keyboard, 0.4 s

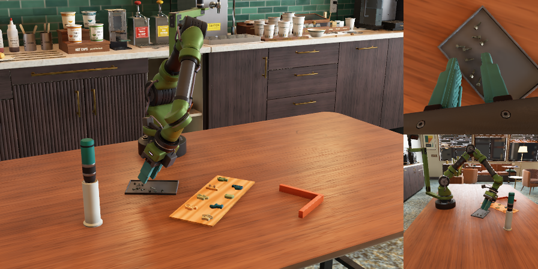R -157 553 1375, -43 85 30, 56 -1 83, 28. Camera 605, 0 30 95, 100 0 0

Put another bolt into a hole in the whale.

> a4 f5 w2 k1 e1 l1
